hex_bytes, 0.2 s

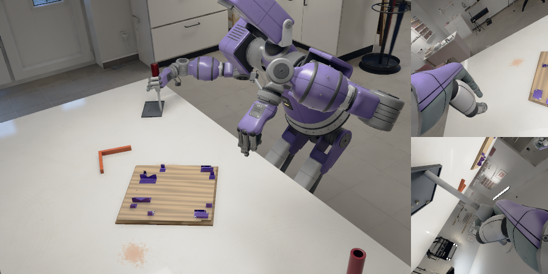R -329 841 1751, -99 5 -16, 16 -7 -99, 0, tips 35 64 102, 20 40 65, 5 39 65, -10 37 58. L 85 664 947, 0 100 0, 68 0 73, 5, tips 15 -32 124, 15 -62 125, 7 -44 74, -10 -41 66. Base. Camera 983, -3 55 84, 100 6 0

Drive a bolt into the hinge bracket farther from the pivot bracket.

8068B58037C27FA811FFF800800800800800800800800800800800800800800800800800800F1A800800800800800800800800800800800800800800800
